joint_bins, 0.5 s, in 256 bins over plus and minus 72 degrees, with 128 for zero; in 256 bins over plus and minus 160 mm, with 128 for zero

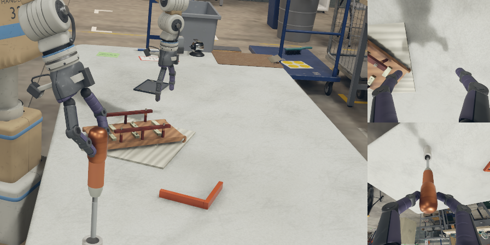R joints 119 54 -123 55 -64 19 10, 537 -559 305, 44 1 -90, 6 100 4, 29, tips 0 -24 145, 0 21 146. L joints 86 51 -102 91 -74 -3 36, 390 383 99, 0 0 -100, 6 100 0, 114, tips 0 66 146, 0 -65 147. Torso joints 533. Base. Camera 912 -1478 739, -22 91 -36, 96 27 9

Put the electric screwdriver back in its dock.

126 130 129 131 130 126 129 28 128 128 128 128 128 128 128 128 128 128 128 128 128 231 128 128 128 128 128 128 128 128 128 128
